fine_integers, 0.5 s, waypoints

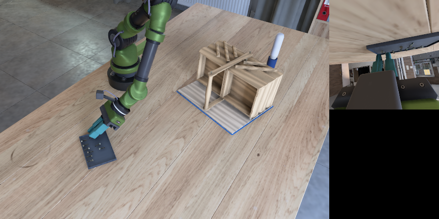R 128 -332 789, -42 -67 -62, 85 -53 0, 10. Camera 708 -728 1533, -41 59 -69, 82 57 1
12789,-33192,78850,21860,12040,-10629,1034

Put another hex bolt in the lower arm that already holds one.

12699,-33223,79139,21856,12044,-10622,3234
